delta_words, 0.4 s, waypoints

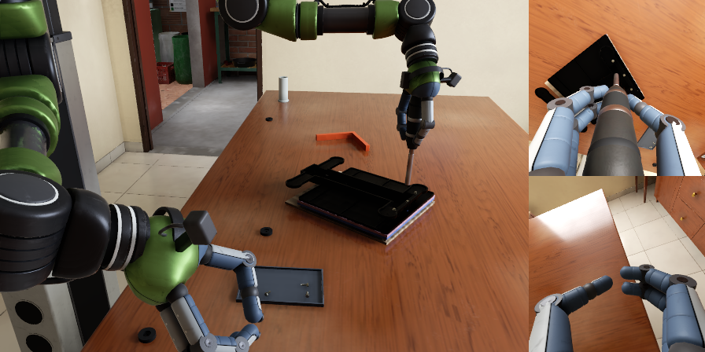R -14 320 325, 73 66 -17, -35 15 -92, 10, tips 0 -14 130, 12 13 131, -12 13 131. L 306 318 868, -2 100 0, 16 0 -99, 19, tips 0 19 145, 12 -19 145, -12 -15 145. Base. Camera 511, -1 42 91, 100 2 0

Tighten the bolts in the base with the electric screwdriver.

R right 0 close 1t500501500i500500500m500499500 L right 18 up 5 away 25 tipaway 0 close 15t500468483i500527487m500520491 B500500500
